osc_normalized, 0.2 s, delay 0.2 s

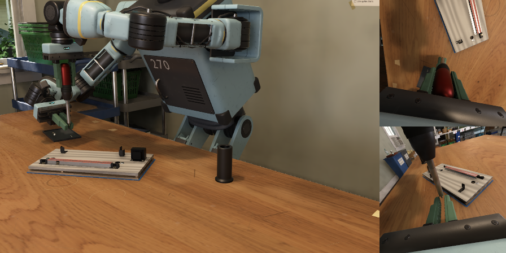R 487 -86 75, 1 94 -35, 100 -1 0, 10. L 487 -73 214, 0 0 -100, 100 -6 0, 33. Base. Camera 1118 1070 409, -69 -67 -26, -69 72 0

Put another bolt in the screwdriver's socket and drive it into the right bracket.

[-0.016, -0.072, -0.002, -0.078, 0.187, -0.088, 0.82, 0.000, 0.000, 0.000, 0.000, 0.000, 0.000, 0.59, 0.000, 0.000, 0.000]
